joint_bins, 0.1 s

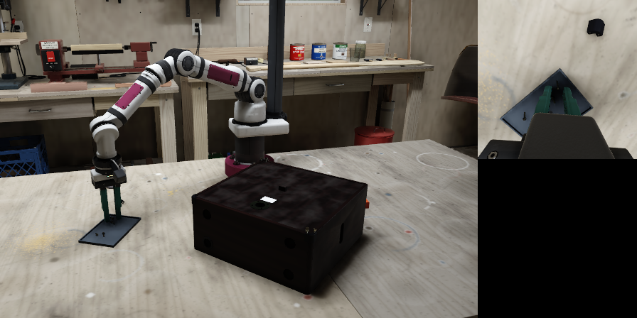R joints 59 63 64 -22 64 90, 252 -455 18, -6 -2 -100, -27 96 0, 19. Camera 1333 -389 553, -91 24 -34, 26 97 0

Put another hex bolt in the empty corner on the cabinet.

128 126 129 128 129 127 85
